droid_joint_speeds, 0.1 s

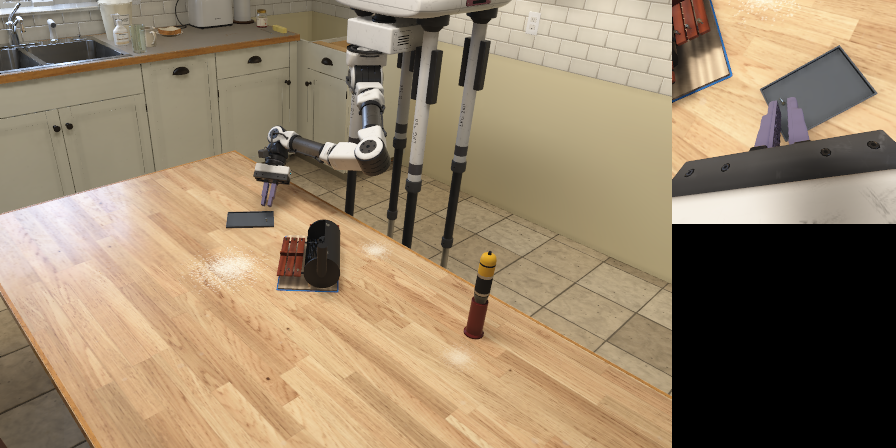R joints -56 70 115 134 162 109 -114, 650 -1 54, 57 42 -71, 59 -80 0, 10. Torso joints 665. Base. Camera 1571 1298 891, -60 -63 -50, -74 67 4

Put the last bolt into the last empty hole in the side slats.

[0.61, 0.46, 0.04, -0.27, -0.73, 0.31, -1.11, 0.91, -0.038, 0.000, 0.000, 0.00]
